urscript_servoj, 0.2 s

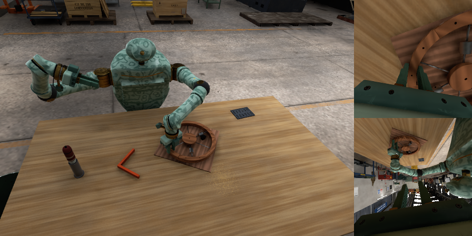R joints 111 64 -39 98 -71 104 109, 476 -239 1155, 7 91 -41, -99 0 -16, 28. L joints 123 15 -107 71 -105 98 -130, 644 82 806, 0 1 -100, -44 90 1, 23. Torso joints 120. Base. Camera 1281 -108 1631, -71 23 -66, 26 96 6
servoj([1.9286, 1.1180, -0.6730, 1.7020, -1.2400, 1.8178, 1.8949]) # right
rq_move(190) # right
servoj([2.1469, 0.2548, -1.8599, 1.2388, -1.8261, 1.7141, -2.2751]) # left
rq_move(202) # left
set_torso([0.120])
set_base([0.000, 0.000, 0.0000])

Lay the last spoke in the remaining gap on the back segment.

servoj([1.9291, 1.1181, -0.6734, 1.7022, -1.2409, 1.8182, 1.8957]) # right
servoj([2.1431, 0.2580, -1.8629, 1.2418, -1.8282, 1.7111, -2.2744]) # left
rq_move(255) # left
set_base([0.000, 0.000, -0.0002])
